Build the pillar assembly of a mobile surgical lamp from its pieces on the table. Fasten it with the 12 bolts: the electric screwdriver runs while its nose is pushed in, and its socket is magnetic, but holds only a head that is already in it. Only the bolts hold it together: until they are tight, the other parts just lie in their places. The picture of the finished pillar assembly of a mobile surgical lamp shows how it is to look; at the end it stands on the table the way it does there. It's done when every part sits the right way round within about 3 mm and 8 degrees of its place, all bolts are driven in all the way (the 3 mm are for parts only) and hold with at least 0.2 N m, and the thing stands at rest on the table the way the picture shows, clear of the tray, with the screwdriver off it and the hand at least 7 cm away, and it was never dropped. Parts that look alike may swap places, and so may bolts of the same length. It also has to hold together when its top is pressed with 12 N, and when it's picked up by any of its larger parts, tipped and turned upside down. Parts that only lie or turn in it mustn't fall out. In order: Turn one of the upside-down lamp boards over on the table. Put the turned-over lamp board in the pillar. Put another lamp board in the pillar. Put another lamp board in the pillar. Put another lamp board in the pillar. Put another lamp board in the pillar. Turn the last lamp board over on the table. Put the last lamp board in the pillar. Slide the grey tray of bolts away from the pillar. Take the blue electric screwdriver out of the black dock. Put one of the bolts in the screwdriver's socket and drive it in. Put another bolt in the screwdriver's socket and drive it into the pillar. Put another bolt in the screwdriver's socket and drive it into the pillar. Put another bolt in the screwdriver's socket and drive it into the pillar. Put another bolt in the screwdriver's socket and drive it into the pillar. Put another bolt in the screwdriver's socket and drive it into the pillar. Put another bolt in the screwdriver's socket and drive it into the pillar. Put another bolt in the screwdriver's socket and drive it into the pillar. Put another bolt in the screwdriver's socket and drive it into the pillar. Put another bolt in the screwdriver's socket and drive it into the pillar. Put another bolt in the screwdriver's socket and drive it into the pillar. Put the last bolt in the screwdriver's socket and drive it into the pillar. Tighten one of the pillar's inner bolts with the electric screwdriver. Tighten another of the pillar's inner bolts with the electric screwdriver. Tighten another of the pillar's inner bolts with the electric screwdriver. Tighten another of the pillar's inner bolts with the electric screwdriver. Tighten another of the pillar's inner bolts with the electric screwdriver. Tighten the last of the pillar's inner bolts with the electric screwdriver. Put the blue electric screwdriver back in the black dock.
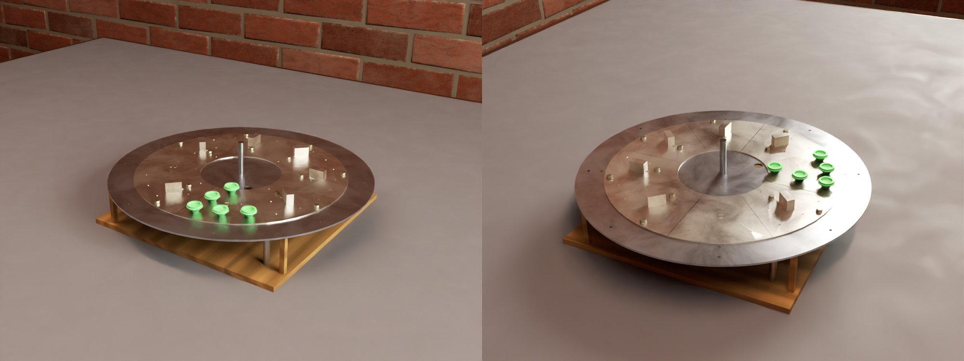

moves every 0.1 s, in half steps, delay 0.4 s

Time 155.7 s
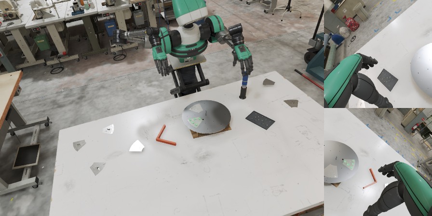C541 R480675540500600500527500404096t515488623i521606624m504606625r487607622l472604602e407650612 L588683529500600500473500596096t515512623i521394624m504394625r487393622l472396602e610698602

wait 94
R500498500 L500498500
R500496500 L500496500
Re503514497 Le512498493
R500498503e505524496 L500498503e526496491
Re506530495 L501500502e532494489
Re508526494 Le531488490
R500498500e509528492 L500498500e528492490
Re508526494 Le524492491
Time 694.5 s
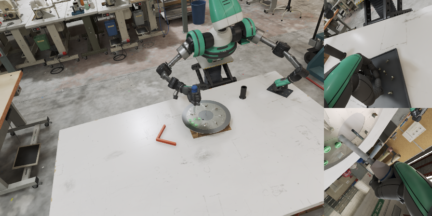C541 R524717500518507402597516519000t536564603i520536570m505535570r491531566l479529564e473729619 L674766571499600500587501451000t517461606i519446607m506457574r490460566l479461559e695720638

L501512502t501495496i501505497r500500497l501500497
Ri501508487 L503508500m500500497r500500497l501500497
Lt500495498m500500497r500500497l500500498
Lm500500497r500500497l500500498
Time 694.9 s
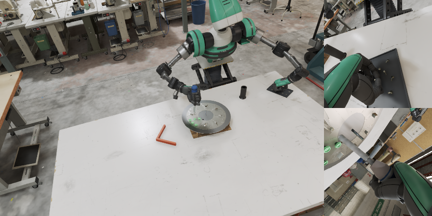C541 R524716500518507402597516519000t536564603i520536570m505535570r491531566l479529564e473728619 L674766571499600500587501451000t517460607i519447608m506457574r490460566l479461559e695720638

Lm500500497r500500497l500500498
Rt498503499 Lm500500497r500500497l500499498
Lm500500497r500499497l500499498
Lm500500497l500499498
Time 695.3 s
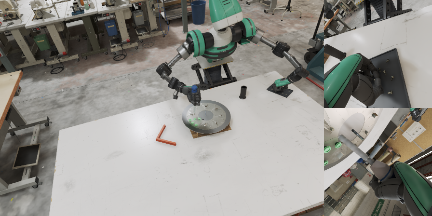C541 R524717500518507402597516519000t536564603i520536570m505535570r491531566l479529564e473729619 L674766571499600500587501451000t518460605i519447607m506457570r490460562l479461556e695721638

Rt499502499 Lm500500497l500499498
Lm500499498r499499498e479538499
Ll500499499
L501506502m500499499r499499499
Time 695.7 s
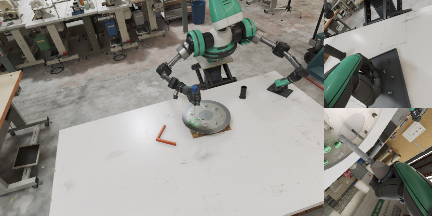C541 R524716500518507402597516519000t536564603i520536570m505535570r491531566l479529564e473729619 L674766571499600500587501451000t518460605i519447607m506456566r490460559l479460553e695721638

Rm500508485 Lr500498499
Rt498503498 Le504494502
hold
R500498500
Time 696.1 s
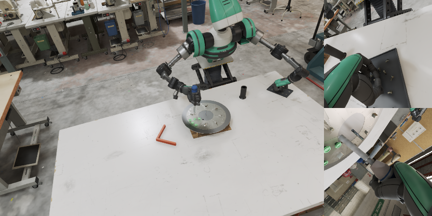C541 R524716500518507402597516519000t536564603i520536570m505535570r491531566l479529564e473729619 L674766571499600500587501451000t518460605i519447607m506456563r490459556l478459551e693725637

Rt499502499
hold
hold
hold
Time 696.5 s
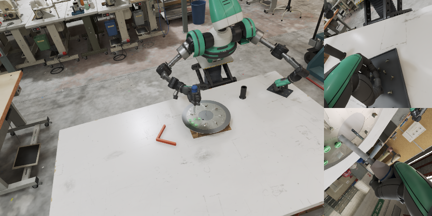C541 R524716500518507402597516519000t535564602i520536570m505535570r491531566l479529564e473728619 L674766571499600500587501451000t518460605i519447607m506455563r490457556l478458551e693724637

Rr500510484
Rt498502499
R506490501t498503499 L501504502
R516474500504498499500t498502499 L501498502
R537462501510496497500t499502499r499510484 L500494500e507490502
R562460503515494493500 L496488498498498501500
R582472505519492492500e498460463 L491486495494498502500e508488504
R593494506522490489500 L485488491493496504500
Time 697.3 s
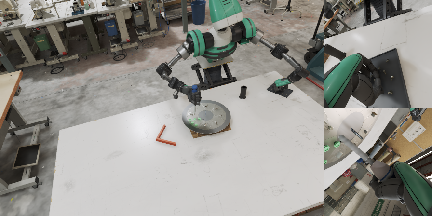C541 R525715500519507402597516520000t535564603i520536570m506535570r492531566l479529564e473728619 L674766571499600500587501451000t518460605i519447607m506455563r490457556l478458551e693724637

R599512504527488488500 L482494491491494505500i501505497e508492506
R602522501528488487500 L478498489489494506500
R602522501527488485500r498510484 L479498487489494506500
R603526503527486485500m500508486 L476500486489492506500e506502511
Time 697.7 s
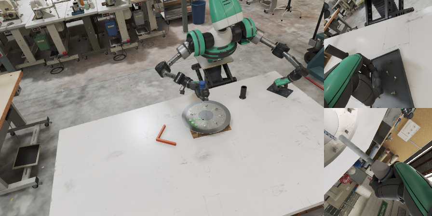C541 R542710500525519405596507527000t536564603i520536570m506535570r491531566l479529564e473720610 L673764570498600497588500453000t518460606i519448607m506455563r490457556l478458551e695722638

R602526501528486487500 L473498486487492506500
R604524500528486487500e561518452 L471498487485492507500
R604522500527488488500 L472498485485492507500
R603524503527488488500r499510485 L473500486485492507500
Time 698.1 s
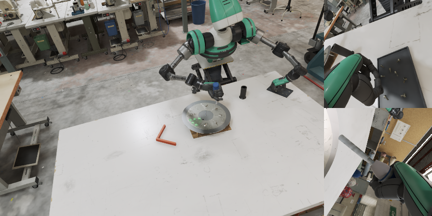C541 R561715500534532412594494534000t536564603i520536570m506535570r491530566l479529564e479723602 L668764567495599490590500456000t518460606i519448607m506455563r490457556l478458551e695722639

R602524504527486485500 L472498485484492506500
R601524502527486485500 L472500485485490504500e495518512
R599526501527488488500i502508487l500510484 L472500485485490504500
R600528498527488488500 L470502486487492506500
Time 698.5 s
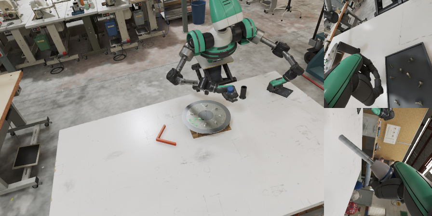C541 R583721500545545423589478539000t536564603i520536570m506535570r491530566l479529564e493727592 L662764563491598480592500462000t518460606i519448607m506455563r490457556l478458551e696723642

R598532502524490488500 L470502486485492504500
R595538512519492492500 L470500486485492504500
R592542520515494493500l499510484e563508495 L471498487485492504500
R588544528511496494500 L473496489485492504500
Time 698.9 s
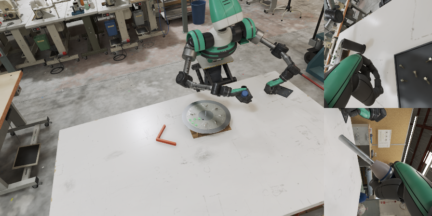C541 R608728500558554439581460542000t536564603i520536570m506535570r491531566l479529564e514730583 L655764559490594468595500469000t518460606i519448607m506455563r490457556l478458551e695727644

R582546531509496495500 L475498489488494505500t501496498
R578542529509496498500 L480498488488494505500
R570538525509496498500 L481500490490494503500
R563534523506498498500 L484504493491496502500
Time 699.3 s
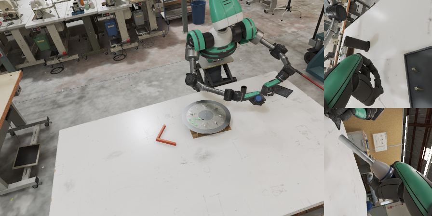C541 R625736503564557448577451541000t536564603i520536570m506535570r491531566l479529564e526731582 L649764556489590459597500474000t518460606i519448607m506455563r490457556l478458551e695729646

R550532523506498498500 L485504494491496502500
R533530527i501508487 L486508496
R519524529 L490510498496498501500
R510518528m499508486 L494508499
